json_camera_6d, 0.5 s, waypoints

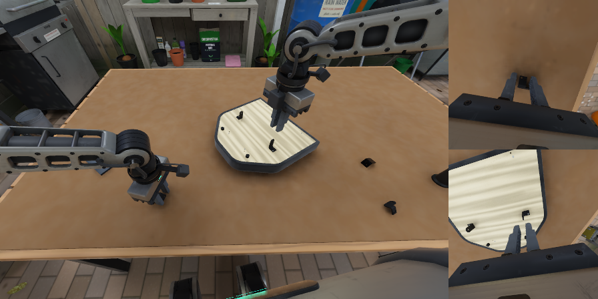R 149 -69 489, -1 65 76, 53 65 -54, 12. L -179 133 502, 0 64 77, -24 74 -63, 27. Base. Head -11 50. Camera 485, 0 -64 -77
{"right": {"position": [0.149, -0.069, 0.489], "rotation": [0.848, -0.402, 0.346, 0.530, 0.649, -0.545], "gripper": 0.012}, "left": {"position": [-0.179, 0.133, 0.502], "rotation": [0.971, 0.183, -0.154, -0.239, 0.743, -0.625], "gripper": 0.027}, "base": [0.000, 0.000, 0.000], "head": [-0.196, 0.873]}

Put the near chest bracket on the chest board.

{"right": {"position": [0.149, -0.069, 0.490], "rotation": [0.843, -0.406, 0.352, 0.537, 0.646, -0.543], "gripper": 0.012}, "left": {"position": [-0.179, 0.132, 0.500], "rotation": [0.970, 0.186, -0.157, -0.243, 0.743, -0.624], "gripper": 0.000}, "base": [0.000, 0.000, 0.000], "head": [-0.199, 0.871]}
